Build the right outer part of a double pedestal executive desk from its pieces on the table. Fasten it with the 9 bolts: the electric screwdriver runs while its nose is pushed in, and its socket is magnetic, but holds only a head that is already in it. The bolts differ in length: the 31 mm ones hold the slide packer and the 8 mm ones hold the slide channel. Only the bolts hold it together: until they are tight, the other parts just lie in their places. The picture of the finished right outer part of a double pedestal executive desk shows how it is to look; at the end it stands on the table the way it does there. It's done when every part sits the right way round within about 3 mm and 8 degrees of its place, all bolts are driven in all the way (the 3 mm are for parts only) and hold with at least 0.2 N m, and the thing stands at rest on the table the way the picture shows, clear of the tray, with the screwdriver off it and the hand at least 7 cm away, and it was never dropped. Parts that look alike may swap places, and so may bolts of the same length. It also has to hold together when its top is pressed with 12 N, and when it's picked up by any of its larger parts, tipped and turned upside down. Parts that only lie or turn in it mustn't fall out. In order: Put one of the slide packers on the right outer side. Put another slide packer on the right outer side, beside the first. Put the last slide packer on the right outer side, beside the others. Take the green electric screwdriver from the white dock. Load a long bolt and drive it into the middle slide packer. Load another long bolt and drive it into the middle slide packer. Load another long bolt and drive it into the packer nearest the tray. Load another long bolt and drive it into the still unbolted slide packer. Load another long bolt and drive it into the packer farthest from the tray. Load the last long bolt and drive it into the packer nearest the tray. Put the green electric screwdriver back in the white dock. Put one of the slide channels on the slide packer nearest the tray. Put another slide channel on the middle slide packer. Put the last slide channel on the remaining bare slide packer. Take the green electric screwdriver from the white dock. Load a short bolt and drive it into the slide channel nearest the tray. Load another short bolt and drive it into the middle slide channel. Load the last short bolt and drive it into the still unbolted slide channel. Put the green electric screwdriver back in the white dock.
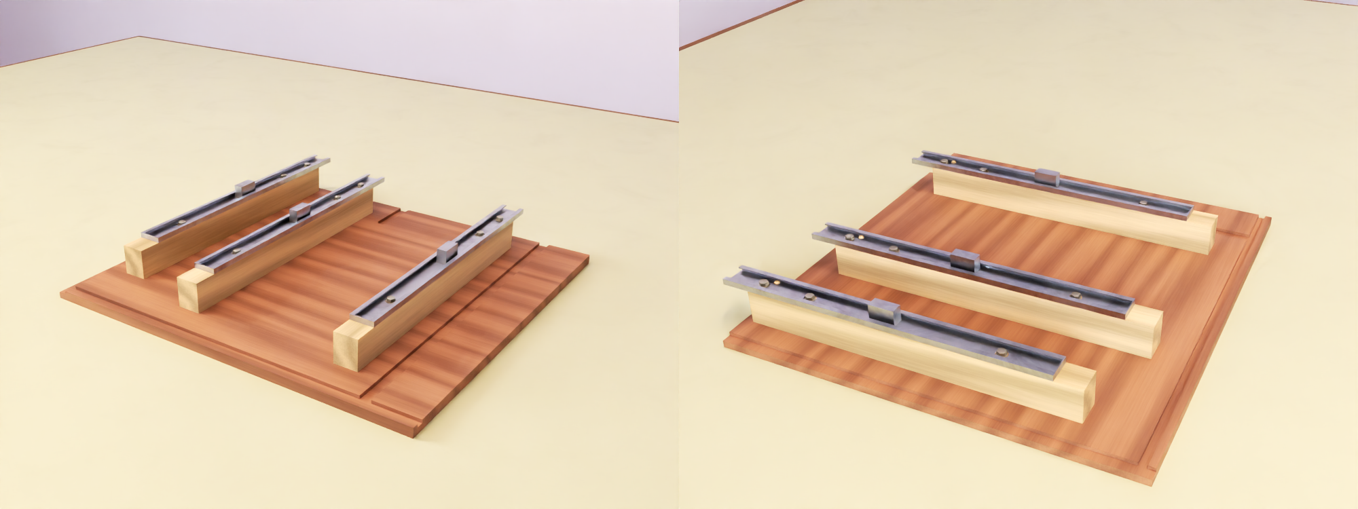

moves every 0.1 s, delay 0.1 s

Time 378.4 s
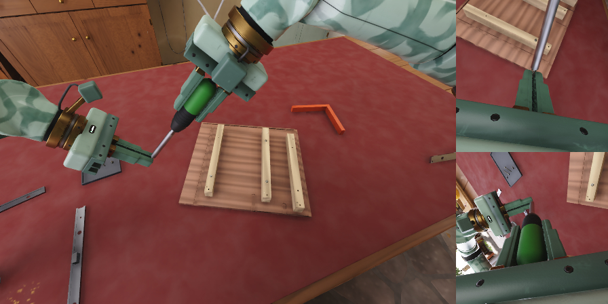C550 R483554316436577492577564501030e587530307 L460583313571570509514499401003e372546254 E492550

L501498499
hold
hold
hold
hold
hold
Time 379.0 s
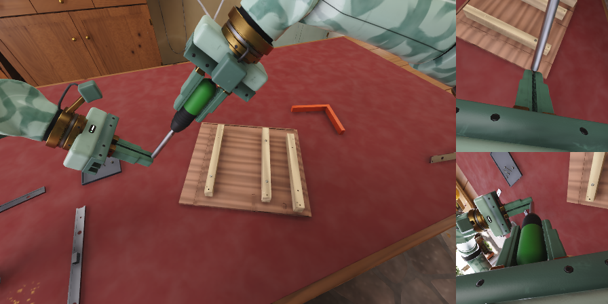C550 R483554316436577491577564501030e587530307 L460582313571569509514499401003e372546254 E492550

hold
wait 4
L501499499500500500490
hold
R500500498
R501500498
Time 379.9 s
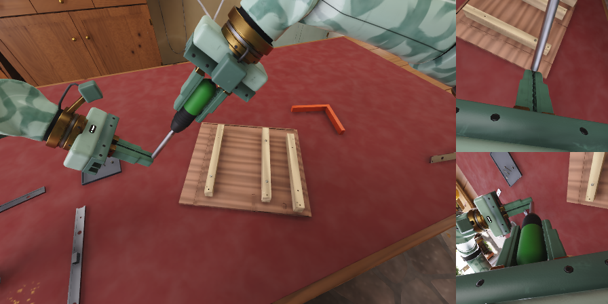C550 R483554316437577491577564501030e586530307 L460583313571570509514499401002e372546254 E492550

hold
R501500499
R500499499 L500499500
R499499499501499500500
R498500499503496500500
R498500499506492501500
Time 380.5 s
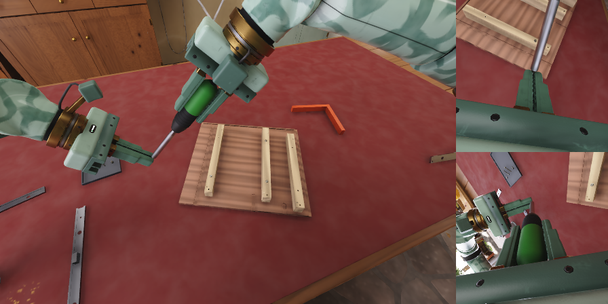C550 R483554316436577492577564502030e587530306 L460582313571569509514499401002e372546254 E492550

R499500499510488502500
R499500499513484503500
R499499499514482503500
R499499499515482502500
R499499499514482502500
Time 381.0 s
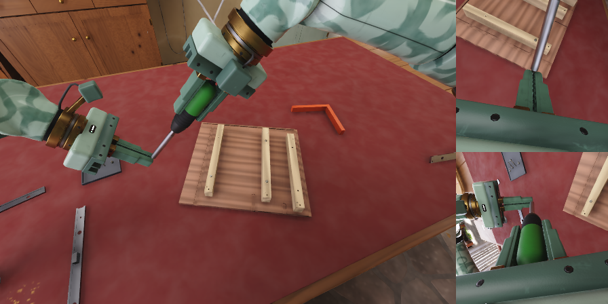C550 R483554316436577492571563531030e587530307 L460583313571570509514499401002e372546254 E492550

R500500499514482503500
R500500498515482503500
R499500498515482503500
R499499498515481502500
R499499499515481502500
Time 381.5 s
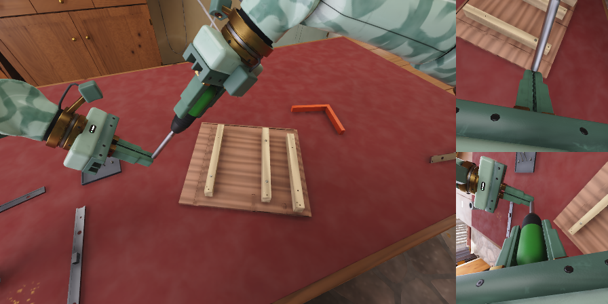C550 R483554316436577492553551568030e587530307 L460583313571570509514499401002e372546254 E492550

R499499499514482502500
R500499499512485502500
R500499499509489502500
R500499499505493501500
hold
